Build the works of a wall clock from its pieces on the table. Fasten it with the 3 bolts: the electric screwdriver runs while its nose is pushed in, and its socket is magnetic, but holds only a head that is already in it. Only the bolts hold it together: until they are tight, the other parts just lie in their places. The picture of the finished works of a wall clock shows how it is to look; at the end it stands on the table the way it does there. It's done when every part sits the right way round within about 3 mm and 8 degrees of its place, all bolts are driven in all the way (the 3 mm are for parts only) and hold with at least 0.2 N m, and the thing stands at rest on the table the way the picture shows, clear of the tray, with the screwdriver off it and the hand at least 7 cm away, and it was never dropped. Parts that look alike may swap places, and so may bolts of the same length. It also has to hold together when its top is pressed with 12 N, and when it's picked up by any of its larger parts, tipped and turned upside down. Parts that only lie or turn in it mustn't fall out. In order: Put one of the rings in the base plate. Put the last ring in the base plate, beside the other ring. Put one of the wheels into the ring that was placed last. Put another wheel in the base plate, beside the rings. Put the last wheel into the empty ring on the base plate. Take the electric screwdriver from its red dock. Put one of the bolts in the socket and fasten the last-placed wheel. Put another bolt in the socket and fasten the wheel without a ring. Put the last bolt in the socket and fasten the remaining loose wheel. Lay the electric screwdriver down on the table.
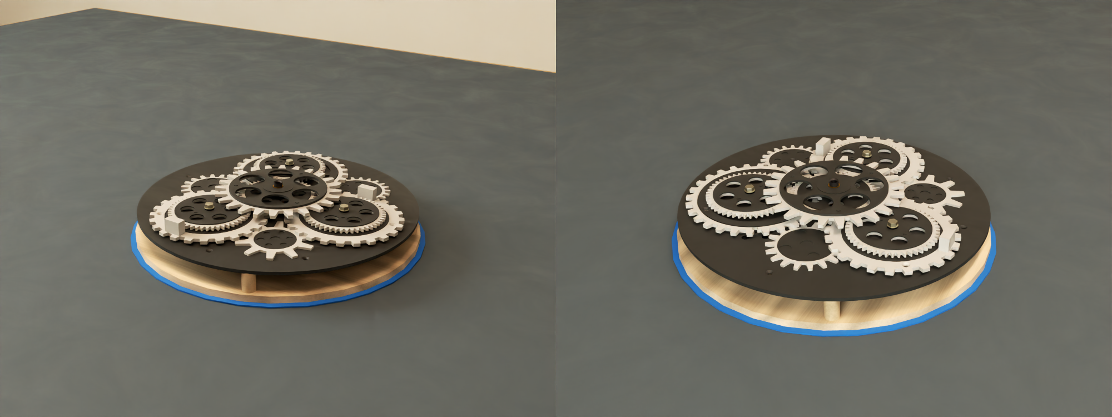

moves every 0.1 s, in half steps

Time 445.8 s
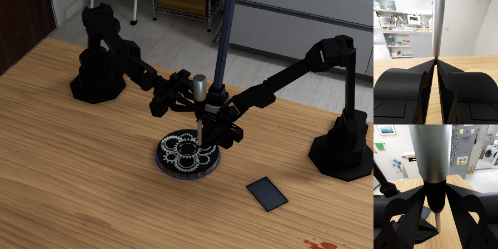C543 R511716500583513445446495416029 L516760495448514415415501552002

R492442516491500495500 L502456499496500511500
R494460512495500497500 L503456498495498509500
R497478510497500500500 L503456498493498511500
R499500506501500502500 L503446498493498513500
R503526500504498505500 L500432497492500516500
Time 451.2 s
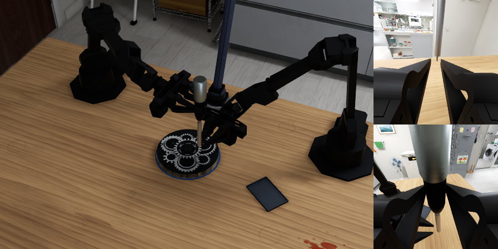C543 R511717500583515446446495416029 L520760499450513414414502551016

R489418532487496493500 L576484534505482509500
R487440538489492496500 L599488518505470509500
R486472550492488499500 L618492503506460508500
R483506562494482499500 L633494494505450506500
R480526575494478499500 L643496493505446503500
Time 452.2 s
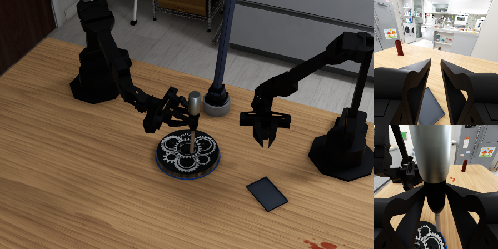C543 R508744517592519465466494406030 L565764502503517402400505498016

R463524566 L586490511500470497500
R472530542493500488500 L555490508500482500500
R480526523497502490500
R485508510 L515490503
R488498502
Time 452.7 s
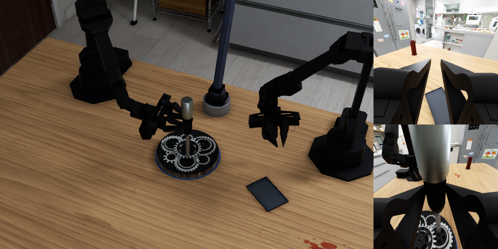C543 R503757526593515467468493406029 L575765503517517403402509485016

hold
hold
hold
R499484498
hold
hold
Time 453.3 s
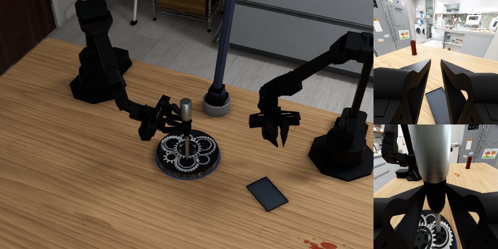C543 R503758525593514467467494406029 L576765504517517403402509485016

hold
hold
hold
hold
hold
hold
R499482498498500497500
hold
hold
hold
R499480498
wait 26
R497480500
R498484501
R497488502
R495492504
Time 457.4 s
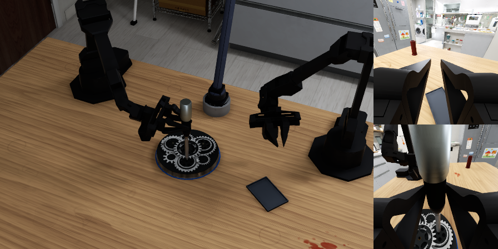C543 R502759526593515467467494406029 L576765504517517403402509485016

R495494504
R497494502
R496494501
R496494501
R496494501
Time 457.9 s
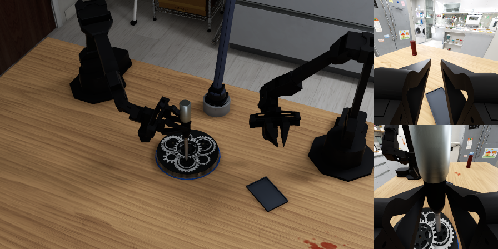C543 R502761526593515467468493406029 L576765504517517403402509485016

hold
R497494500
R499494498
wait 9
R499492498
R500472500495500497500
R500446503491500495500
R501432502488500494500
R504420502487500493500
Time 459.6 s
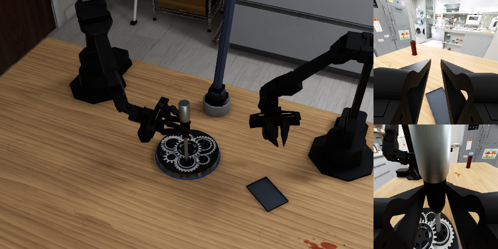C543 R502761526593514467467494406029 L576764504517517403402509485016

R505416503
R507416502
R502434503489500493500
R500456503492500493500
R497460502
hold
R497462502493500495500
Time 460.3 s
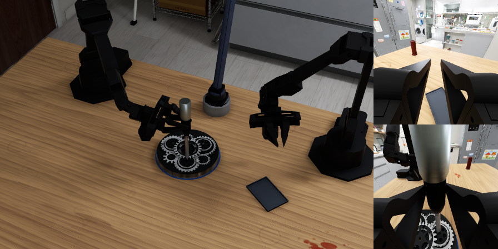C543 R502759526593513467468493406029 L576764504517517403402509485016

hold
hold
hold
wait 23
R496468501
R496480501
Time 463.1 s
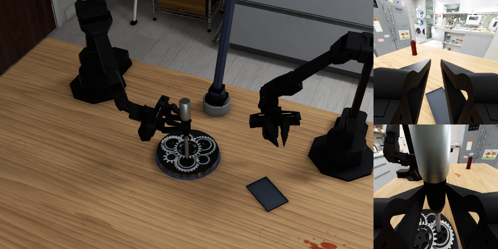C543 R502759526593513467468493406029 L576764504517517403402509485016

R494490502
R494494502
R493496501
R494494499
R496488498
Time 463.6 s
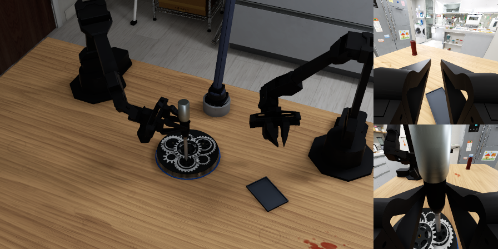C543 R501761527593513467468492406029 L576764504517517403402509485016

R499480493
R503478490
hold
R503474495
R503470500
R503464500
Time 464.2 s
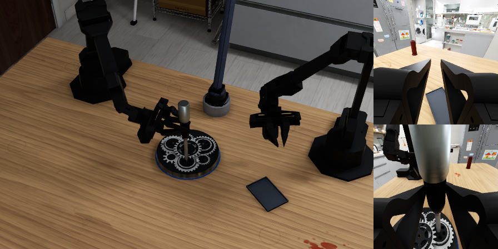C543 R501761526594513467468493406029 L576764504517517403402509485016

R503458498
R500456497
R500456500
R500462503
R500472503
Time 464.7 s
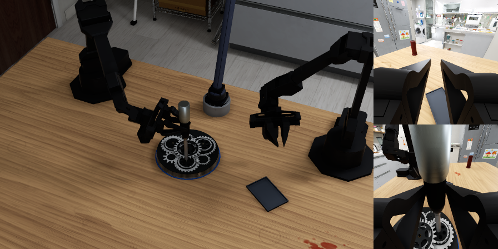C543 R501761526593514467468493406029 L576764504517517403402509485016

R501474504
R502472506
R504464505
R503458500
R500456500
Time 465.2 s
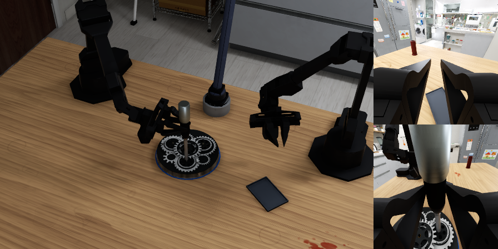C543 R501762527593513467468493406029 L576764504517517403402509485016

R497456502 L502490499
R498462504
R499470506
R499480506
R498486507
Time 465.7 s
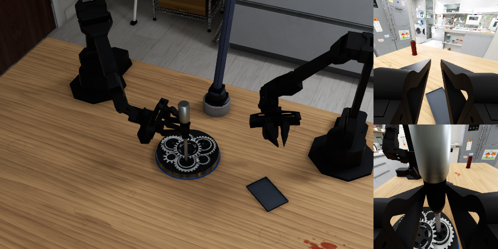C543 R501762527593513467467492406029 L576764504517517403402509485016

R498490504
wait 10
R501492502499500498500
R501496502500500500500
R501502502
R501508502501500502500
R501514502502500503500
R500520500
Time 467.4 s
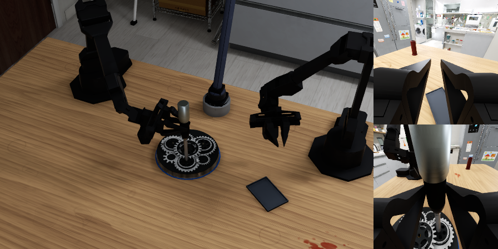C543 R501762527593512466467491406029 L576764504517517403402509485016

R500526500504502505500
R498530501
R497532502507500505500
R498538504508500507500
R498542504
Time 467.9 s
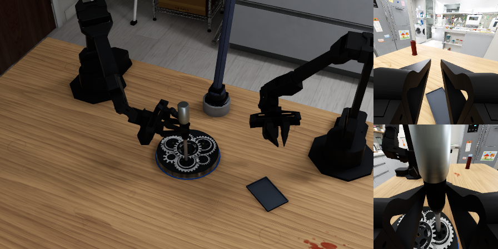C543 R501763527593512466467491406029 L576764504517517403402509485016

R499546506509500508500
R499548506
hold
R499550506
hold
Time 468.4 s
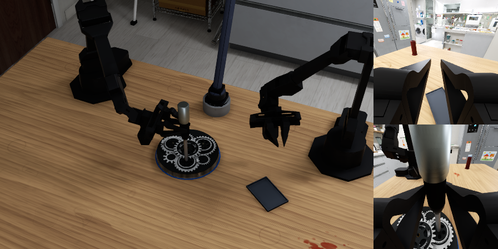C543 R501763527593512466466491406029 L576764504517517403402509485016

hold
R497550505
hold
hold
hold
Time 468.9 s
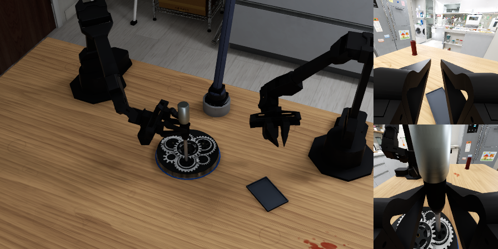C543 R501763527593512465466491406029 L576764504517517403402509485016

hold
R497550505511498507500
hold
hold
R498552507
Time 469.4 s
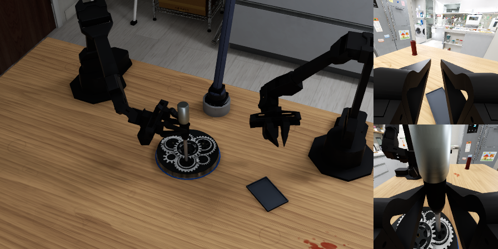C543 R501763527593512466466491406029 L576764504517517403402509485016

hold
R499552506
hold
R499554506
hold
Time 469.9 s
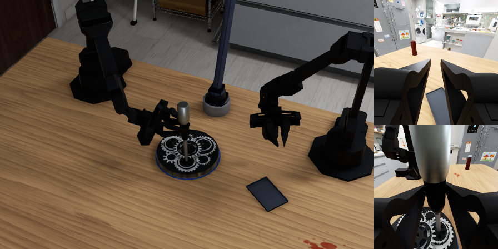C543 R501763527593511466466491406029 L576764504517517403402509485016

hold
hold
R501556507
hold
R499556506
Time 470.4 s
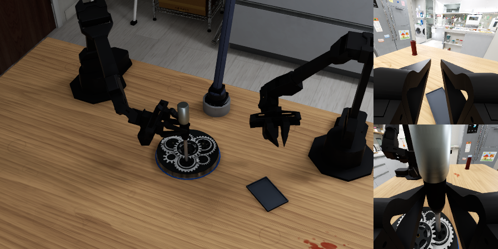C543 R501765527593512466467492406030 L576764504517517403402509485016

hold
R501548507
hold
hold
hold
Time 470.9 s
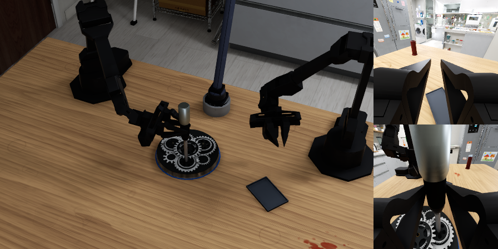C543 R501765527593512466467491406029 L576764504517517403402509485016

hold
hold
hold
hold
hold
hold
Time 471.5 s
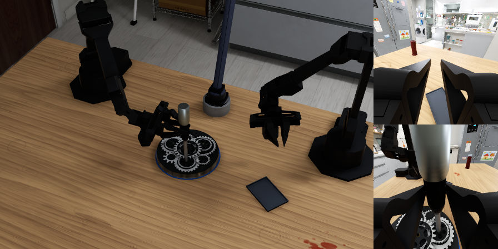C543 R501765526593511465466492406029 L576764504517517403402509485016

hold
hold
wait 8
R499544506
R497532500508498504500
R493516491509498495500
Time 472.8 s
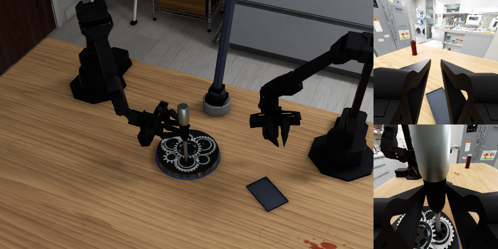C543 R501765526593511465466493406029 L576764504517517403402509485016

R485500481512498483500
R476486473514500473500
R467484465521500465500
R458488457527500460500
R454496455530500458500
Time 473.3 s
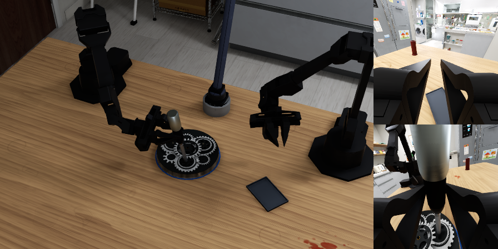C543 R495764521594499466467511406029 L576764504517517403402509485016

R456498458527498460500
R458494460526498462500
R460482460524498466500
R465448469511498476500
R466414476499500483500
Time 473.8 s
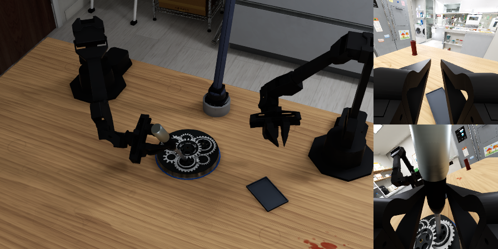C543 R488765514593486466472534410029 L576764504517517403402509485016

R472412484
R483418491
hold
hold
hold
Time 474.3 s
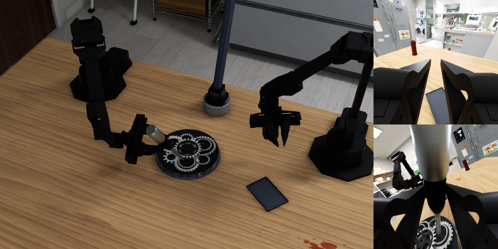C543 R485764512592485465472536411029 L576764504517517403402509485016

R497426502
hold
hold
hold
hold
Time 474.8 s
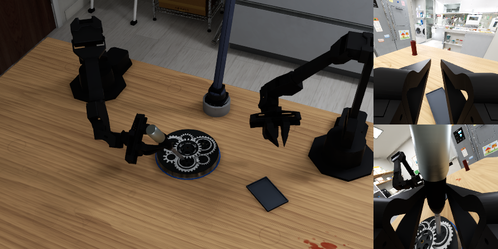C543 R485763512592485465472536411029 L576764504517517403402509485016

hold
hold
hold
hold
hold
hold
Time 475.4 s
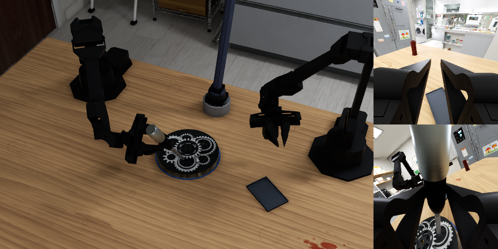C543 R485763512592485465472536411029 L576764504517517403402509485016

hold
hold
hold
hold
R497430505486498496500
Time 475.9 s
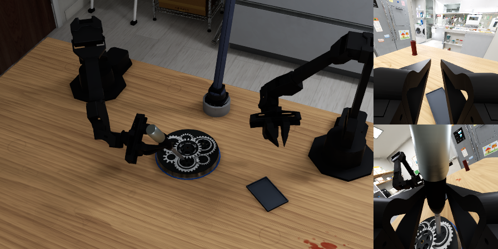C543 R485763512592485465472536411029 L576764504517517403402509485016

R496430514487496500500
R494428528491490507500
R489428550495480522500
R478438569500474538500
R461460582505472555500
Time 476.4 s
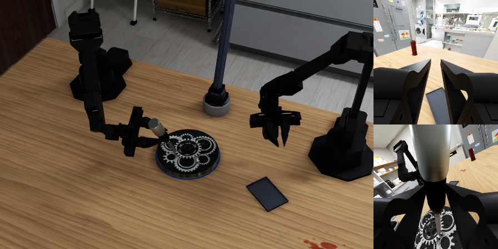C543 R484762520597500476478537410029 L576764504517517403402509485016

R440484589504472566500
R419508585503474572500
R403524577503478574500
R391530569503484574500
R383530562505488573500
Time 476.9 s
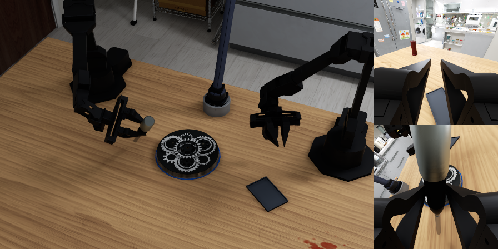C543 R468772535587549495475536410029 L576764504517517403402509485016

R377526557503492572500
R372524554502496570500
R367518548501498568500
R362510541500500567500
R357502535500504567500
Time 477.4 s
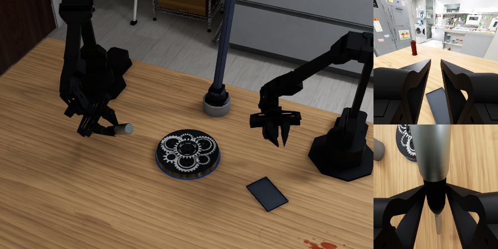C543 R443782545555583503463528412029 L576764504517517403402509485016

R355496534497506567500
R356498531496508565500
R357502530494510563500
R359512523490510562500
R370522517490508554500
